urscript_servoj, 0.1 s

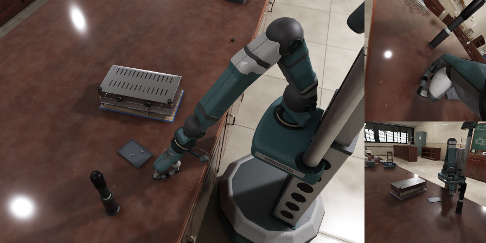R joints -56 22 119 2 0, 340 448 11, 0 0 -100, 55 84 0, 4, tips 18 32 106, 18 59 108, 6 43 70. Torso joints 446. Base. Camera 13 847 944, 34 -53 -78, -84 -53 -1
servoj([-0.9846, 0.3830, 2.0765, 0.0359, -0.0072])
rq_move(245)
set_thumb([0.018, 0.032, 0.106])
set_index([0.018, 0.059, 0.108])
set_middle([0.006, 0.043, 0.070])
set_torso([0.446])
set_base([0.000, 0.000, 0.0000])

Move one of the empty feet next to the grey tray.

servoj([-0.9921, 0.4147, 2.0746, 0.0027, 0.0008])
rq_move(251)
set_thumb([0.018, 0.034, 0.106])
set_index([0.018, 0.056, 0.107])
set_middle([0.006, 0.043, 0.069])
set_base([0.000, 0.000, 0.0003])
